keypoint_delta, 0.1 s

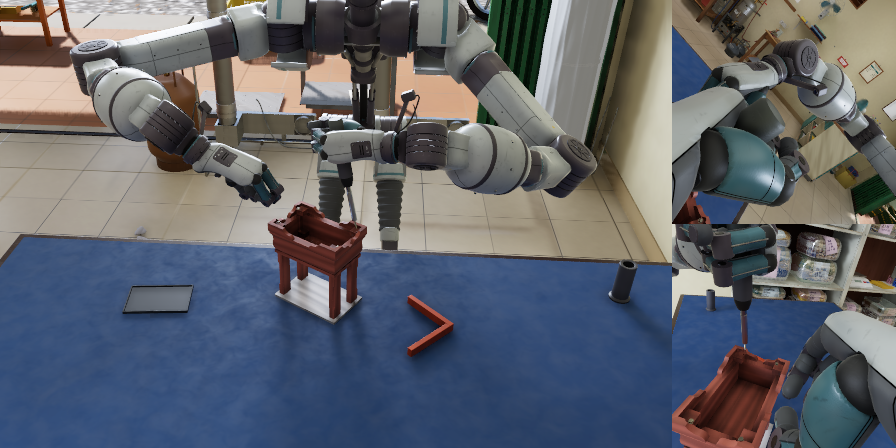R -150 766 1247, 36 91 23, 80 -18 -57, 2, tips 24 42 133, 27 74 135, 9 54 93. L -35 654 1343, -51 21 83, 84 -7 53, 0, tips 48 -80 126, 30 -52 80, 8 -50 81. Base. Camera 1803, 0 55 83, 100 0 0

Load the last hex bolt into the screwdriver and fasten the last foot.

R500500500504499498496501503t500501500i500500500m500500500 L502502500t497492495i501495490m500498497 B500500500
